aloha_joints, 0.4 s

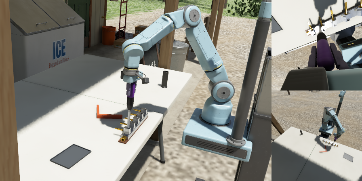R joints -18 28 33 99 -37 68 50, 431 329 216, 0 0 -100, -20 -98 0, 32. Torso joints 456. Base. Camera -20 1524 720, 31 -88 -36, -93 -36 9
[-0.314, 0.494, 0.577, 1.732, -0.646, 1.184, 0.880, 0.45, 0.456, 0.000, 0.000, 0.000]

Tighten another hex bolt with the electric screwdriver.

[-0.313, 0.500, 0.576, 1.742, -0.643, 1.166, 0.888, 0.00, 0.456, 0.000, 0.000, 0.000]
